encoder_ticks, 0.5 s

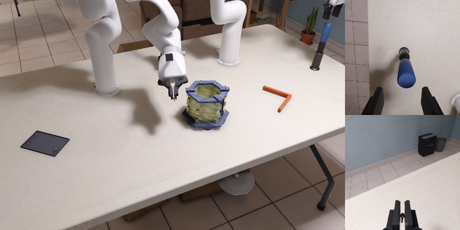R joints 38 -10 7 153 -92 56 147, 454 -172 942, 84 -34 -42, -43 -90 -12, 6. L joints -5 -11 -48 115 -8 72 -44, 305 697 1045, 0 0 -100, 10 -99 0, 56. Camera 1307 -566 1572, -72 33 -62, 42 91 0
2480,1931,2123,3794,1001,2682,3716,6,1992,1922,1506,3362,1952,2866,1553,56

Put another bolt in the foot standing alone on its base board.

2614,2081,2299,3701,1113,3013,3732,0,1992,1923,1506,3361,1952,2866,1552,56
